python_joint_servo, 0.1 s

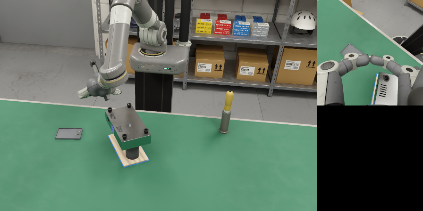R joints 18 39 18 87 -80 118 -160, 520 -194 233, -55 -48 -68, -66 75 0, 0, tips 0 -13 158, 30 116 164, 0 10 160, -30 115 165. Torso joints 706. Base. Camera 1739 199 1031, -82 -8 -56, -11 99 3
arm.servo_j([0.320, 0.682, 0.317, 1.515, -1.394, 2.060, -2.796])
arm.gripper.move(0.000)
arm.move_thumb(0.000, -0.013, 0.158)
arm.move_index(0.030, 0.116, 0.164)
arm.move_middle(0.000, 0.010, 0.160)
arm.move_ring(-0.030, 0.115, 0.165)
torso.move(0.706)
base.move(0.000, 0.000, 0.000)

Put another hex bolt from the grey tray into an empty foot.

arm.servo_j([0.245, 0.643, 0.330, 1.640, -1.474, 1.997, -2.799])
arm.move_thumb(0.000, -0.012, 0.157)
arm.move_middle(0.000, 0.007, 0.159)
arm.move_ring(-0.030, 0.119, 0.161)
